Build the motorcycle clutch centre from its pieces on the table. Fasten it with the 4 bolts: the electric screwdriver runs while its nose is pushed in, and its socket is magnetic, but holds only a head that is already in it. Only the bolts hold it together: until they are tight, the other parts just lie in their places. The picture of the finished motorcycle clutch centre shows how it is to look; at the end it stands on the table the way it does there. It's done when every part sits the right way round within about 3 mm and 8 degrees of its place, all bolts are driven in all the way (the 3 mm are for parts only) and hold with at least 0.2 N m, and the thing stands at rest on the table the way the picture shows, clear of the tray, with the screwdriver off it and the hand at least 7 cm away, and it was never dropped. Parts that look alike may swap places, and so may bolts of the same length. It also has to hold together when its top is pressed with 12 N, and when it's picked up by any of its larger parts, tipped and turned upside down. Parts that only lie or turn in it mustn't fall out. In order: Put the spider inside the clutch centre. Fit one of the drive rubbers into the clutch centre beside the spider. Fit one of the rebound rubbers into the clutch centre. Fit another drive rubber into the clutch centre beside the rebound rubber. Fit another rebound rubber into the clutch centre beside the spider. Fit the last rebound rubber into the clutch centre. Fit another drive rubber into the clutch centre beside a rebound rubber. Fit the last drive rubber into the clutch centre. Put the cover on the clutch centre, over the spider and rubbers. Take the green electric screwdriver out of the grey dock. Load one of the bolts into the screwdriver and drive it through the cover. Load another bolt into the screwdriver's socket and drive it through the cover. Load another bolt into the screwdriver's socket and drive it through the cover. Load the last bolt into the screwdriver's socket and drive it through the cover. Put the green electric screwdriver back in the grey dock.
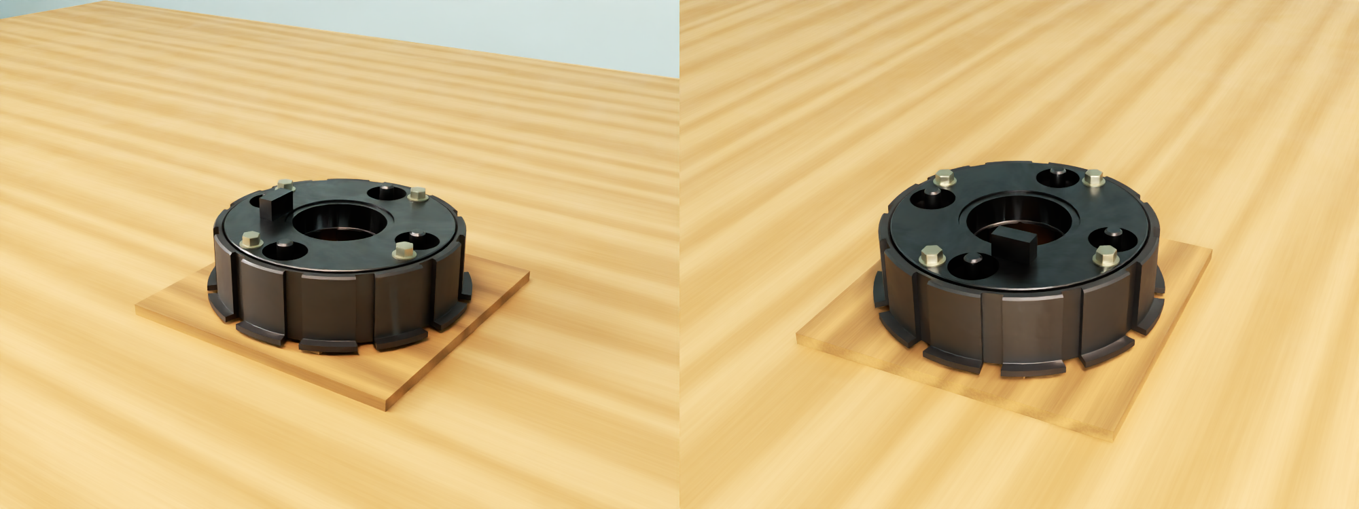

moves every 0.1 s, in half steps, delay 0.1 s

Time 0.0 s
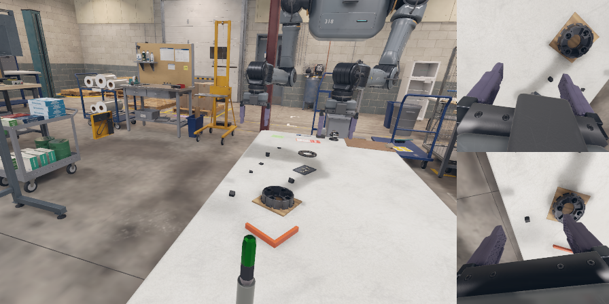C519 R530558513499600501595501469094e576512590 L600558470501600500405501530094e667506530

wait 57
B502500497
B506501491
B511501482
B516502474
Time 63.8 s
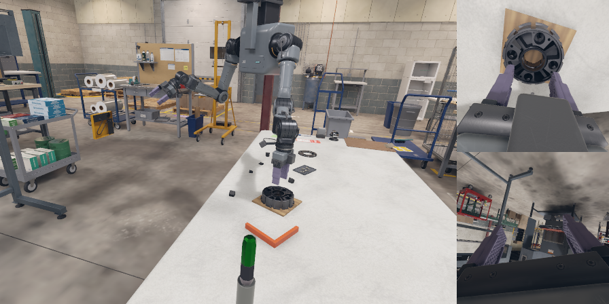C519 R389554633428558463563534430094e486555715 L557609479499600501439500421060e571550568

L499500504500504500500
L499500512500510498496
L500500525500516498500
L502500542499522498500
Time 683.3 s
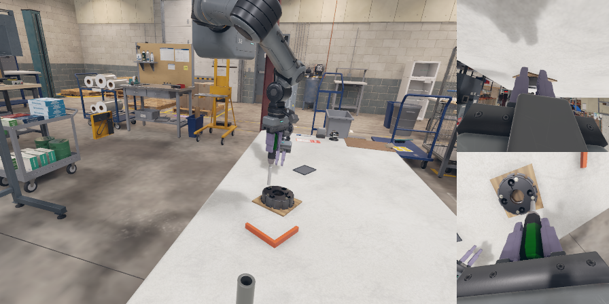C519 R545574472501600501423501436028e516470413 L570620547479572434595500469018e595504632

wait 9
R498498491500502500500
R496496483500504500500
R490492465500506500500
R486490447500510500500
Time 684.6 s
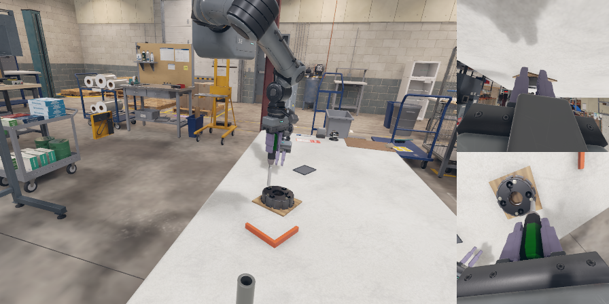C519 R545573469501600501422502437028e514469412 L570620547479572434595500469018e595504632

R482486430500516500500
R479484417498518500500
R479484409498518500500e414470480
R478486404500520500500
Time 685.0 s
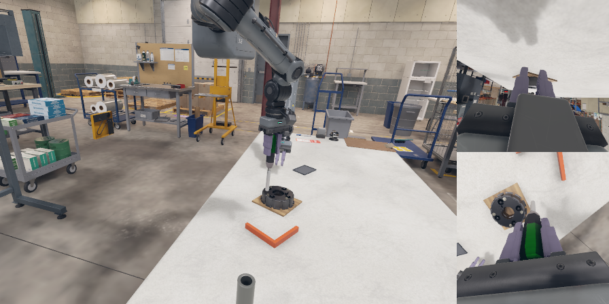C519 R540570451501600501414501448028e494464406 L570620547478572434595500469018e595504632

R477486400500522500500
R472484401500520500500
R474482401498520500500
R477482400498520500500
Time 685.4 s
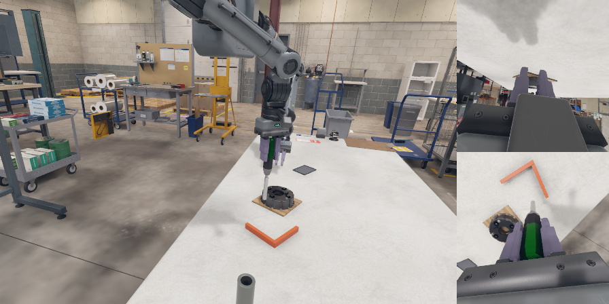C519 R535567431501600501408502460028e480460405 L570620547478572434595500469018e595504631

R475482399500520500500
R472484401500520500500
R474486403498520500500
R478486404498520500500
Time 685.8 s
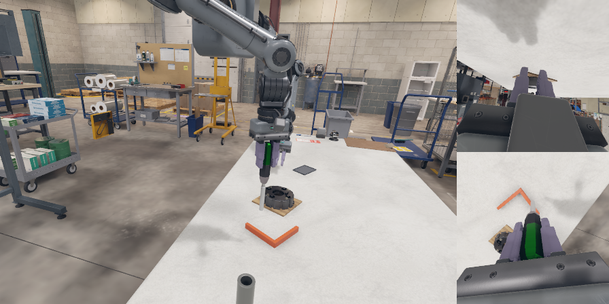C519 R529564410501600500403502475028e467458406 L570620547478572434595500469018e595504631

R480484403500520500500
R478484404500520500500
R478484404500520500500
R476484404500520502500
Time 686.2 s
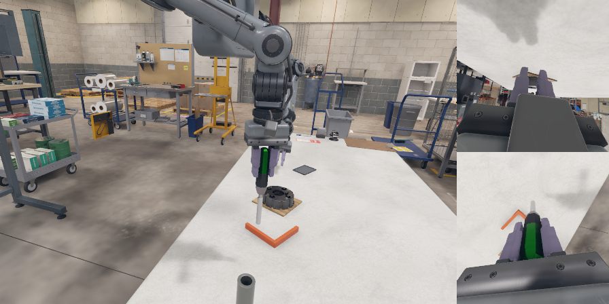C519 R523561386502600500400502492028e462457407 L570620547479572434595500469018e595504631

R476482402498520501500
R476482402498520500500
R477486408500520500500
R481490415500518500500e539496493
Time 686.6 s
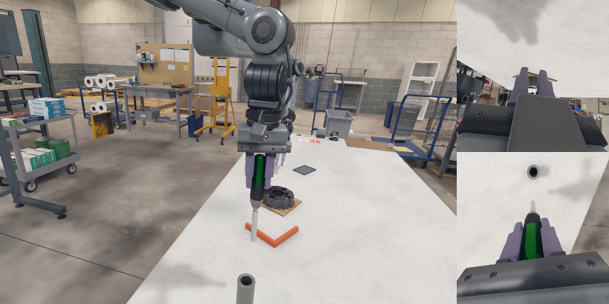C519 R518558367501600500400501506028e464457406 L570620547479572434595500469018e595504631

R486498431498514500500 Le504502501
R488506446498512500500e534504496
R489518467 Le501502502
R497520479498504500500e525504498
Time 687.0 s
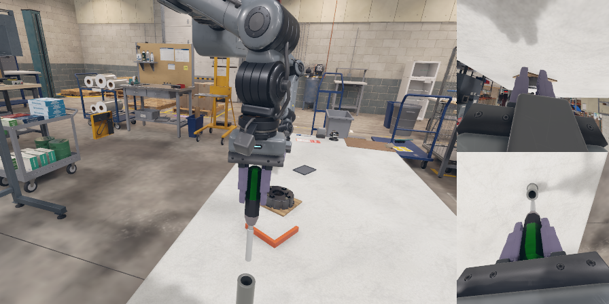C519 R515558353502600500401502516028e472458405 L570619548478572434595501469018e595504631

R496524493 Le503504503
R501518496e511502498
R500516500 Le503506505
R503506497500500500500e509498498
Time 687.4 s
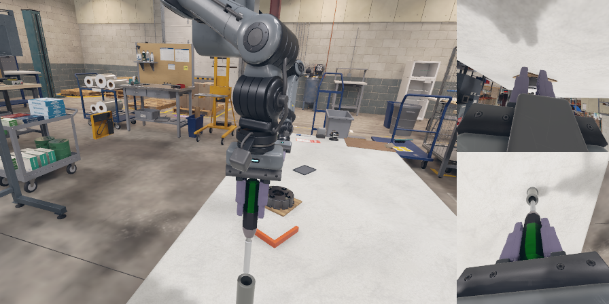C519 R515564351502600499401502517028e476460405 L570620547479572434595500470018e595504631

hold
hold
hold
hold
hold
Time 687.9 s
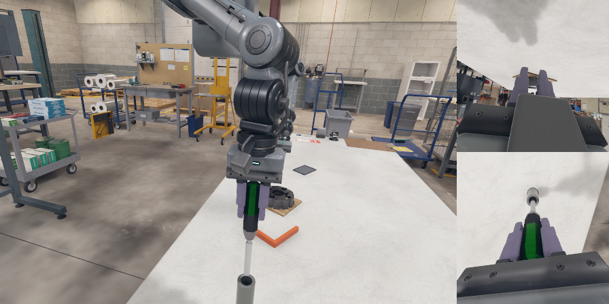C519 R515564351501600500401501517028e477460405 L570620547479572434595500469018e595504631

hold
R500498500
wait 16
R500500500
R500504500
R500508500
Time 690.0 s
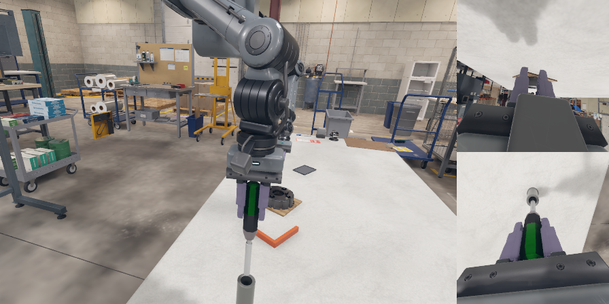C519 R515565351501600500401501517028e477460405 L570620547479572434595500469018e595504631

R502514500
R502518500
R500520502
R500520500
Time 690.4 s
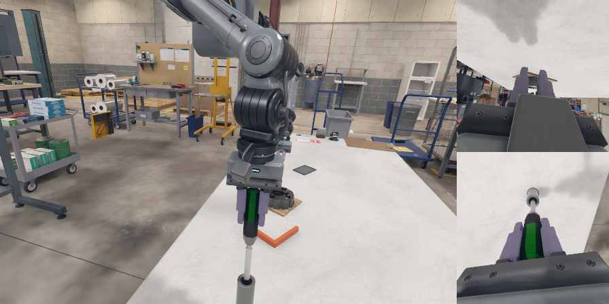C519 R515569352501600500401501517028e478462405 L570620547479572434595500469018e595504631

R498518500
R500520500
R500524500
R500528500
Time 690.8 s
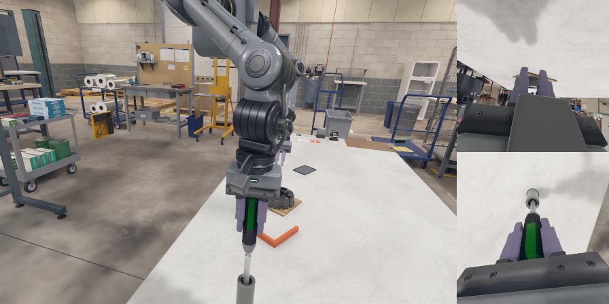C519 R515574352501600500401501517028e480464405 L570620547479572434595500469018e595504631

R499534498
R500540498
R502546499
R502548499
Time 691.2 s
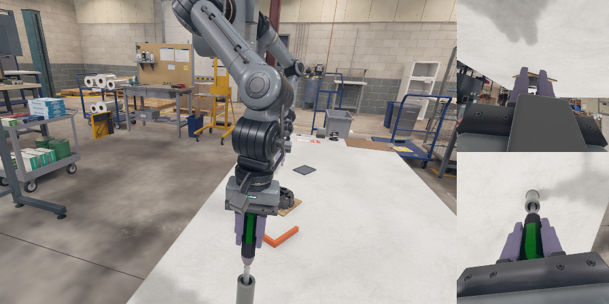C519 R515582352501600500401501517028e484469406 L570620547479572434595500469018e595504631

R500546500
R500538500
R500530498
R500522498
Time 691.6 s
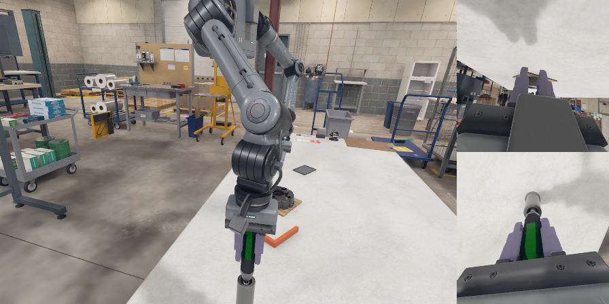C519 R515592352501600500401501517028e490477408 L570620547479572434595500469018e595504631

R499516498
R498510500
R500506502
R500504502
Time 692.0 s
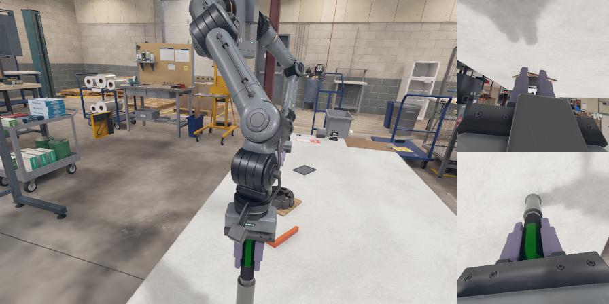C519 R515595351501600499402502517028e493481410 L570620547479572434595500469018e595504631

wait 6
R500502502
R500502500500500500532
hold
hold
hold
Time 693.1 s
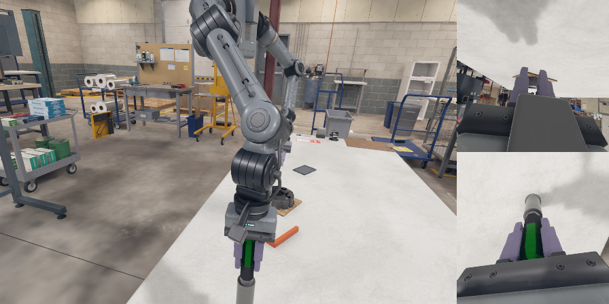C519 R515595351501600500402501517028e493481410 L570620547479572434595500469018e595504631

hold
hold
hold
hold
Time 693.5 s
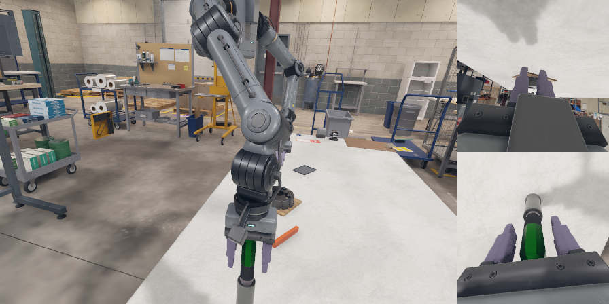C519 R515595351501600500401501517060e493481410 L570620547479572434595500469018e595504631

R500496500
R500490500
R498480500
R500470500
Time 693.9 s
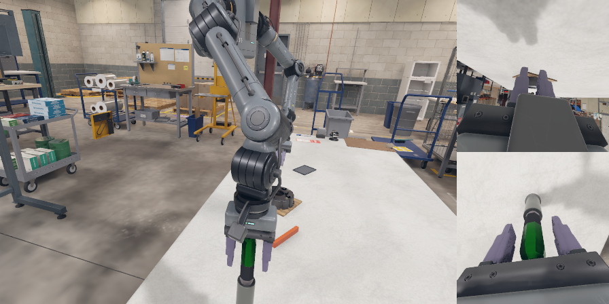C519 R515593351501600500401501517060e491479409 L570620547479572434595500469018e595504631

R499456498
R500442500
R498434500
R498432500
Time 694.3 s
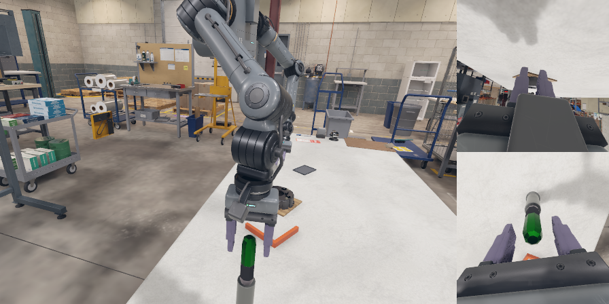C519 R515581351501600499401502517060e484469406 L570620547478572434595500469018e595504631

R500438500
R502448500e481466495
R502462500
R500476500
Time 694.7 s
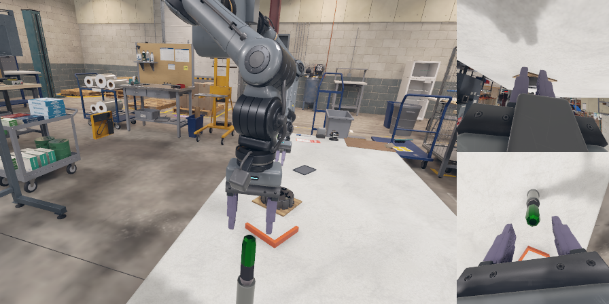C519 R515569351501600499401502517060e479462405 L570620547479572434595500469018e595504632

R500486502
hold
hold
hold
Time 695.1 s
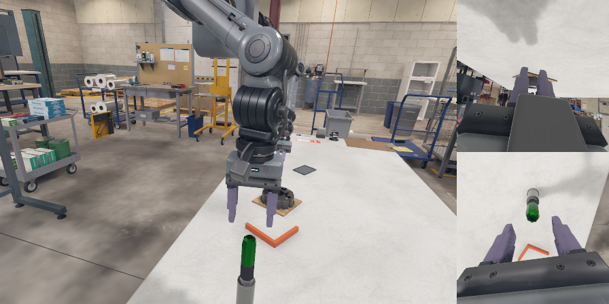C519 R515568351501600499401501517060e478461405 L570620547479572434595500469018e595504632

hold
hold
hold
hold
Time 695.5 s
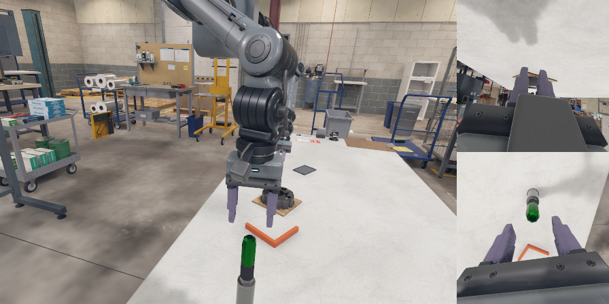C519 R515568351501600500401501517060e478461405 L570620547479572434595500469018e595504632

hold
hold
hold
hold
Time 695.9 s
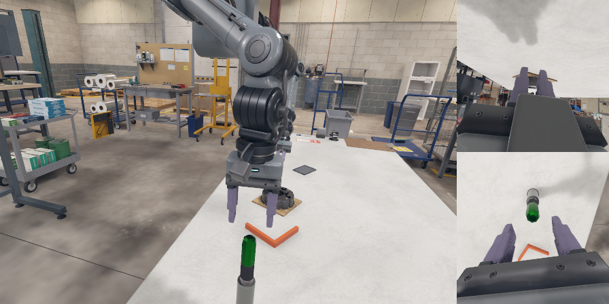C519 R515568351501600500401501517060e478461405 L570620547479572434595500469018e595504632

done
